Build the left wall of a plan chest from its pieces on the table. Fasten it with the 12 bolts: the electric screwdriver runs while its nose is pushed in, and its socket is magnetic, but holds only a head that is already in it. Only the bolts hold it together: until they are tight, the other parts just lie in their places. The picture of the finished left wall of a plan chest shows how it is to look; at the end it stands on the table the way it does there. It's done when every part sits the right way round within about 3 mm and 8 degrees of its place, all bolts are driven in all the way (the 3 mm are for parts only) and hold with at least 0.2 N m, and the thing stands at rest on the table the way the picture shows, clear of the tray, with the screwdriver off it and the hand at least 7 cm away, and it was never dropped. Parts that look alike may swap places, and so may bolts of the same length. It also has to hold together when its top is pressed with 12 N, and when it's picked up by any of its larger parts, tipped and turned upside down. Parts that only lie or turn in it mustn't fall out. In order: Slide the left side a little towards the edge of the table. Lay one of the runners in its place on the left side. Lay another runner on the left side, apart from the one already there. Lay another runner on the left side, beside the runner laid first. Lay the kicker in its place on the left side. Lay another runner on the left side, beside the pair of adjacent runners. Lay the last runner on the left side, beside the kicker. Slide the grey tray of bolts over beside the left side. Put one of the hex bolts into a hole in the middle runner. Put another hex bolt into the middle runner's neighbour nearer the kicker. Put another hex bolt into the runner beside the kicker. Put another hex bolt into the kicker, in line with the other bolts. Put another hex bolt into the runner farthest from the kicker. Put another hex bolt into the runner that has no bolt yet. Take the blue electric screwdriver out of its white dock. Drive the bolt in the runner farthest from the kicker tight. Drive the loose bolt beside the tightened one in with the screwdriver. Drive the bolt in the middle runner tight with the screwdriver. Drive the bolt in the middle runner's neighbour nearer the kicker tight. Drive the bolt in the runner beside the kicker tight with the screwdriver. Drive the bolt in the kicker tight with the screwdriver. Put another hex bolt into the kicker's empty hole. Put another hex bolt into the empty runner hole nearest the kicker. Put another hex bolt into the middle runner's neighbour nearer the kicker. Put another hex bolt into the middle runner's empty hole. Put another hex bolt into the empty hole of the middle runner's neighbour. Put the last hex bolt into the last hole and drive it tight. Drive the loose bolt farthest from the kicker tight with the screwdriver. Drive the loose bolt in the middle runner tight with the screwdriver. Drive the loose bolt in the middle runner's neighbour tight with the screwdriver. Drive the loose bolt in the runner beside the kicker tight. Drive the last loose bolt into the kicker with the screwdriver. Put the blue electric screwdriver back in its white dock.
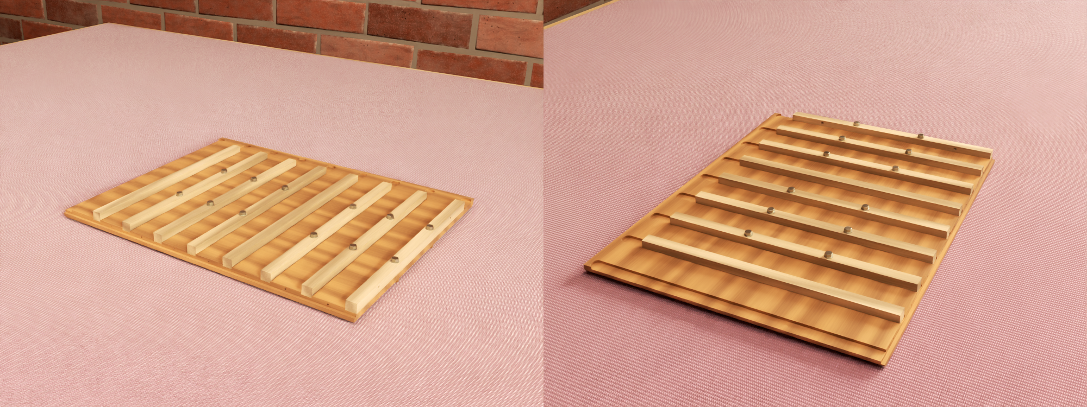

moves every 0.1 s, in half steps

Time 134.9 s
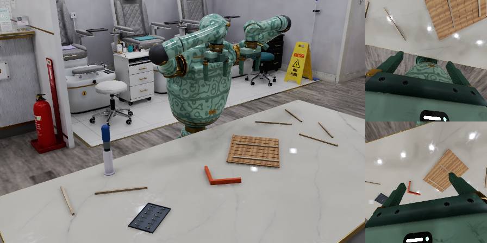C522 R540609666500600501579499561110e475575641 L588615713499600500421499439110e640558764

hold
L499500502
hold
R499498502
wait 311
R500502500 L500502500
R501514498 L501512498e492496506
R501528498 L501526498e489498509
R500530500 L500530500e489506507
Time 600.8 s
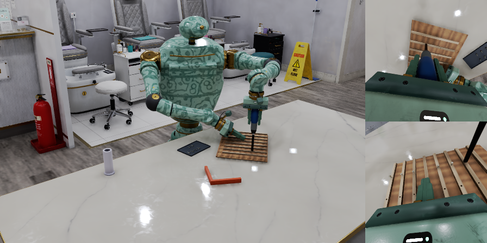C522 R581692676586547479477499403000e464649694 L585660645500600500403500523034e617606710

hold
L503516499
hold
hold
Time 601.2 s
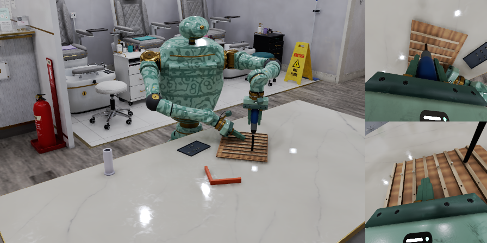C522 R581692676586547479477499403000e464649694 L585660645499600500403499523034e617607710

L501516498
hold
hold
L503516499
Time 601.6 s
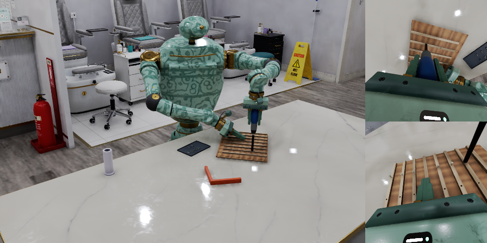C522 R581692676586547479477499403000e464649694 L585660645499600500403500523034e617607710

hold
hold
L501516498
hold
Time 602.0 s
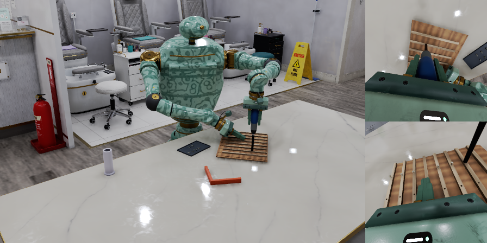C522 R581692676586547479477499403000e464649694 L585661645499600500403500522034e617607710

hold
hold
hold
hold
hold
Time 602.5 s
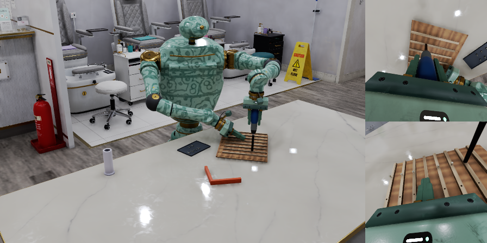C522 R581692676586547479477499403000e464649694 L585661645499600500403500523034e617607710

hold
hold
hold
hold
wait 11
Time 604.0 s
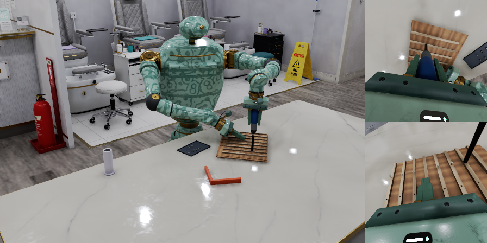C522 R581692676586547479477499403000e464649694 L585661645499600500403500523034e617607710

L503510499
L503498499
L504482501
L504474508
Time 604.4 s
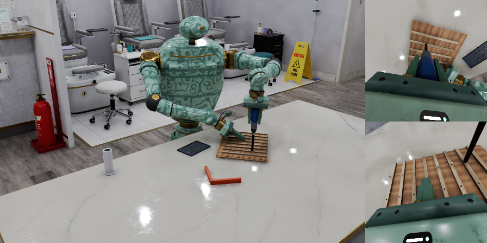C522 R581692675586547480477499403000e464649694 L585658645499600500403499523034e618606710

L506470521
L506482540
L510496543
L507508530
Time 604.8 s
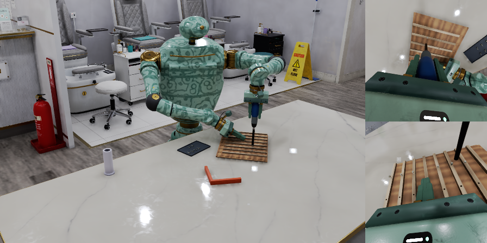C522 R581692675586547479477499403000e464649694 L587655653499600499403499523034e624603715

L503512516
hold
hold
hold
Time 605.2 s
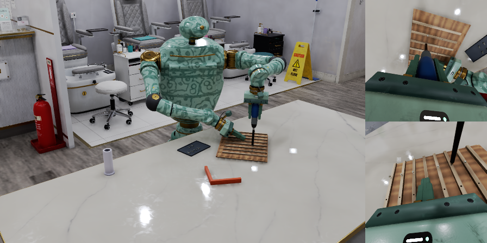C522 R581692675586547479477499403000e464649694 L587657654499600500403499523034e625604716

hold
hold
hold
hold
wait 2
